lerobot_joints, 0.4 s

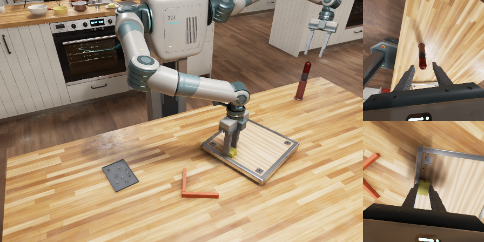R joints 84 15 -102 85 -95 76 -129, 623 -16 61, 0 -1 -100, -35 94 0, 36. L joints 60 110 -65 102 -62 76 111, 355 642 254, 18 -30 -94, 87 50 0, 60. Torso joints 703. Camera 1320 -554 820, -74 34 -58, 42 91 0
{"right_j1.pos": 83.7, "right_j2.pos": 14.5, "right_j3.pos": -102.0, "right_j4.pos": 85.3, "right_j5.pos": -95.0, "right_j6.pos": 76.3, "right_j7.pos": -128.7, "right_grip.pos": 28, "left_j1.pos": 59.8, "left_j2.pos": 109.9, "left_j3.pos": -65.4, "left_j4.pos": 102.4, "left_j5.pos": -62.1, "left_j6.pos": 75.9, "left_j7.pos": 110.7, "left_grip.pos": 47, "t1.pos": 702.9}

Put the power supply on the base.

{"right_j1.pos": 83.4, "right_j2.pos": 14.5, "right_j3.pos": -102.1, "right_j4.pos": 85.0, "right_j5.pos": -95.3, "right_j6.pos": 76.0, "right_j7.pos": -128.8, "right_grip.pos": 20, "left_j1.pos": 59.8, "left_j2.pos": 109.8, "left_j3.pos": -65.4, "left_j4.pos": 102.3, "left_j5.pos": -62.2, "left_j6.pos": 75.9, "left_j7.pos": 110.8, "left_grip.pos": 47, "t1.pos": 702.7}
